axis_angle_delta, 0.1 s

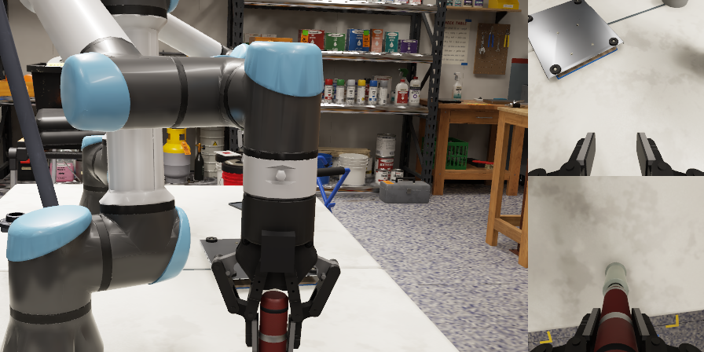R 342 -737 188, 0 1 -100, 99 -14 0, 32. L 458 372 180, -29 -54 -79, -88 47 0, 40. Camera 232 -1391 485, 14 97 -19, 99 -13 4

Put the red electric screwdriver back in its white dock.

right position: -0.1 0.1 -0.6; rotation: -0.09 -0.96 0.25 0.1; gripper: 2.2
left position: 0.0 0.0 0.0
